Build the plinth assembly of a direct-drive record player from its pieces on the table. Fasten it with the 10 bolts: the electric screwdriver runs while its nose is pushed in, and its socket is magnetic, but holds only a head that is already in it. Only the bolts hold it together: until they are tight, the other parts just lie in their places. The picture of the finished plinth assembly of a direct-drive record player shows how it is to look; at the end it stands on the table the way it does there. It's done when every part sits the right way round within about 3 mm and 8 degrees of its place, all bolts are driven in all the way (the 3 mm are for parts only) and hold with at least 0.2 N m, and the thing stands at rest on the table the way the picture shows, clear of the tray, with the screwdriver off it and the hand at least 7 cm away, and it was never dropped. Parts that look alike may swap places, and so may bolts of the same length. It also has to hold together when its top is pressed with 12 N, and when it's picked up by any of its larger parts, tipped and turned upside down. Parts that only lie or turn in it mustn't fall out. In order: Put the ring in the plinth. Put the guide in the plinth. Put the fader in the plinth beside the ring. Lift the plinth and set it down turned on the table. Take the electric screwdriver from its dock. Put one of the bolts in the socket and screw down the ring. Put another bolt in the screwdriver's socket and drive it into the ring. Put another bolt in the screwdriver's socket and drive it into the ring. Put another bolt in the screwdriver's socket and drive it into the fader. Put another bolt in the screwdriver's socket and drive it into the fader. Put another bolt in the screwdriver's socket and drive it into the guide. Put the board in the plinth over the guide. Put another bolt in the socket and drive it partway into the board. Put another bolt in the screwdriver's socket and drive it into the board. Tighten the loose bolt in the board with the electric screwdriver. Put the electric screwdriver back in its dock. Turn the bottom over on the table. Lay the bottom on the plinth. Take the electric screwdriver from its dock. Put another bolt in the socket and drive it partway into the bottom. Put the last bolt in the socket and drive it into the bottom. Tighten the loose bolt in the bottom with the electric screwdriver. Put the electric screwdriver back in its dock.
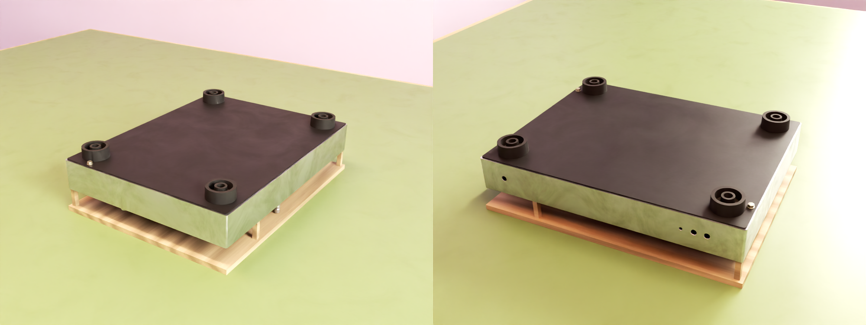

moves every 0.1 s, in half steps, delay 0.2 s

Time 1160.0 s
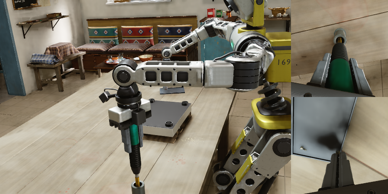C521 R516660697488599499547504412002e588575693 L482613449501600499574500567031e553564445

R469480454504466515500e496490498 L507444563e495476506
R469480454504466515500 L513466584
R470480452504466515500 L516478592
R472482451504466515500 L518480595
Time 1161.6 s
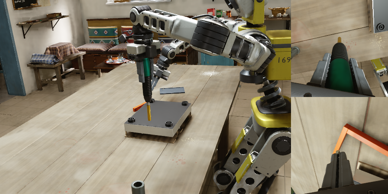C521 R496646657450586490586550493002e584572692 L494589520500600499574501567031e536545463

R492488452515472519500 L517480599e476472573
R492488452515472519500e485498495 L518482597
R495486451518472518500 L519482594
R497486450520474518500 L521482595
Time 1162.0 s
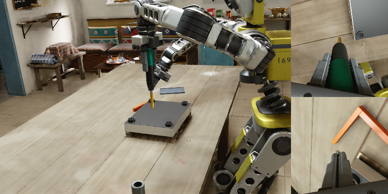C521 R493643645440579487576561520002e582573691 L498585544500600499574500567031e528537482

R499492451520476518500 L518486591
R497490450519474520500 L512484586
R497490450519474520500 L509486564
R497488452520476518500 L505490540
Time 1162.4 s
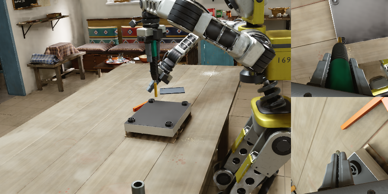C521 R493640634432572485561566544002e578574689 L502582564500600499574501567031e524532499

R498488453522478519500 L502494519
R501488452522478519500 L502498505
R504490451522478519500
R506490450524478520500e470506483
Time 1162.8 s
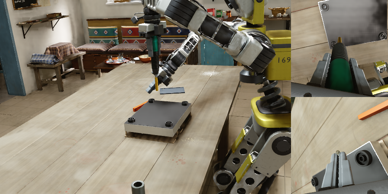C521 R492638625426565483544565562002e574576688 L503580572500600499574500567031e524532504

R508490451525480521500
R511490450525480521500
R514492451524480520500
R515496454524482520500
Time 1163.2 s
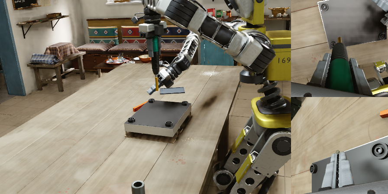C521 R493635614420557482523558578002e568577684 L503580572500600499574500567031e524532504

R516496452526484519500
R518494449528484520500e455508465
R521492448527484522500 L500498500e506500501
R520492450527486522500
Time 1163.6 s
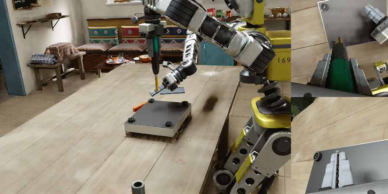C521 R496634604414548480503543590002e561581679 L503580572500600499574500567031e524532504

R522492450527486522500
R522494449528486520500
R521494452526486519500
R519496456523486518500
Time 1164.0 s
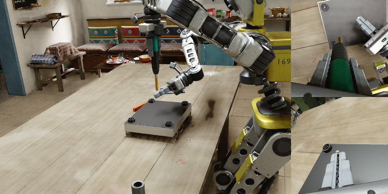C521 R501632593410538479487523597002e551583670 L503580572500600499574500567031e525532504

R514498467517490515500
R508498479511494510500
R503500488
R502500496502498501500
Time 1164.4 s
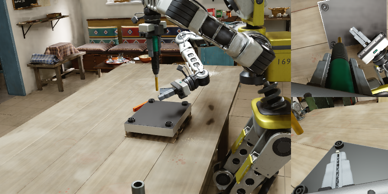C521 R505631583407529476476502597002e544586660 L503580572500600499574500567031e525532504

hold
hold
hold
hold
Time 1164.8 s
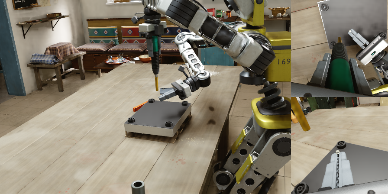C521 R505631582407528475475501597002e544586660 L503580572500600499574500567031e525532504

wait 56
L501494503
L503482512
L504476524
L508498539
L511524545
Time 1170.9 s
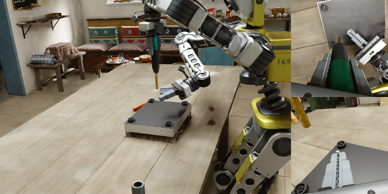C521 R505631582407528476475501597002e544586660 L504577575500600499574500567031e525531507

L508536535
L505534518
L502528505502500501500
L501522503
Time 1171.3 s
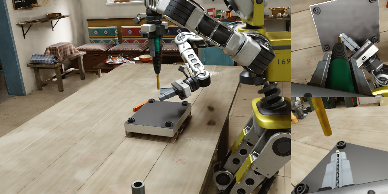C521 R505631582407528475475501597002e544586660 L505584582500600499574500567031e524533513

L499516502
L500512500
R500498500 L501506498
hold
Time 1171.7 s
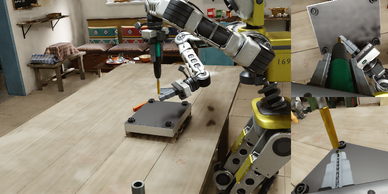C521 R505631582407528475475501597002e544586660 L505589582500600500574500567031e523535512

L500498500
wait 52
L500500500
L502504501
L502504501
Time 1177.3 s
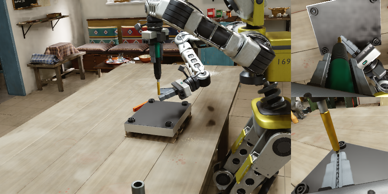C521 R505631582407528475475501597002e544586660 L505589582500600500574500567031e522535512

L500504500
hold
L500502500500506500500
L500502500500520500500
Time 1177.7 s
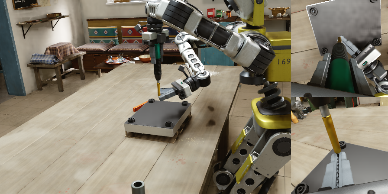C521 R505631582407528476475501597002e544586660 L505590582500600500574500567031e522535512

L500500500500534500500
L500500500500538500500
L500500500500538500500
L500498500500538500500
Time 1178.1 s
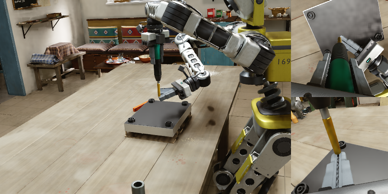C521 R505631582407528476475501597001e544586660 L505591582500600500587500550031e521537512

L500498500500540500500
L500498500500540500500e498502499
L500498500502538501500
L500498500502538501500
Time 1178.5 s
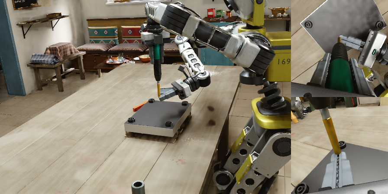C521 R505631582407528476475501597002e544586660 L505591582500600499597500526031e520539512

L500500500500538500500
L499498502500538500500
L500498500500538500500
L502500501502538501500
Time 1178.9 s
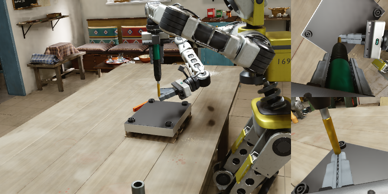C521 R505631582407528476475501597001e544586660 L505591582500600500600500494031e519540512

L502500501502538501500
L500498500500538500500
L500498500500538500500
L500500500502538501500
